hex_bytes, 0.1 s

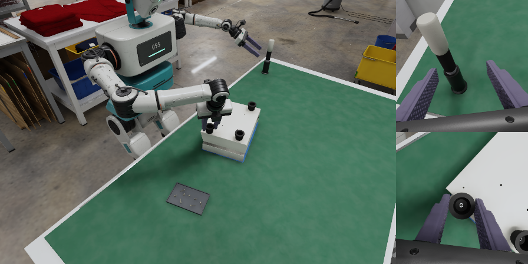R 50 691 770, -7 94 35, 98 0 20, 40. L 385 680 1474, 81 55 -21, -30 9 -95, 80. Base. Camera 840, 0 68 73, 100 0 0

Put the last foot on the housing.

800800800800800800C3A8057A084B8598577785F8800800800
